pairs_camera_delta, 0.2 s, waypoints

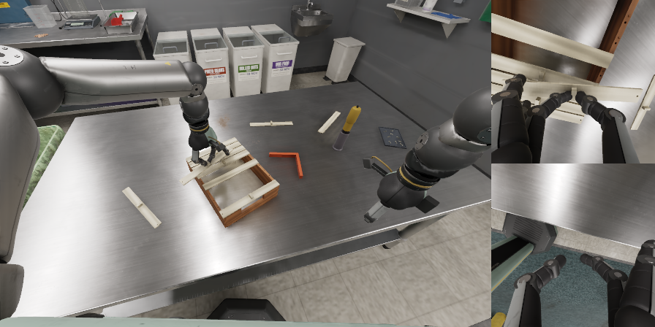R 330 128 491, 0 66 75, 83 -42 36, 22, tips 0 -20 145, 23 101 130, 0 19 146, -23 102 129. L -140 -11 700, 0 66 75, -69 54 -48, 2, tips 0 12 144, 23 -79 145, 0 -8 146, -23 -77 145. Base. Camera 647, 0 -66 -75

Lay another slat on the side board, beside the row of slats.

R: position x=+0 y=+0 z=+0 rotation rx=-0.5 ry=+0.2 rz=+0.6 grip=-1 thumb thumb_x=+0 thumb_y=+0 thumb_z=+0 index index_x=+0 index_y=+1 index_z=-1 middle middle_x=+0 middle_y=+0 middle_z=+0 ring ring_x=+0 ring_y=+0 ring_z=+0 | L: position x=+50 y=-8 z=+7 rotation rx=+0.5 ry=+5.2 rz=+5.4 grip=-2 thumb thumb_x=+0 thumb_y=-12 thumb_z=-5 index index_x=+0 index_y=+0 index_z=+0 middle middle_x=+0 middle_y=+17 middle_z=-9 ring ring_x=+0 ring_y=+0 ring_z=+0 | base forward=+0 left=+0 turn_left=+0.0
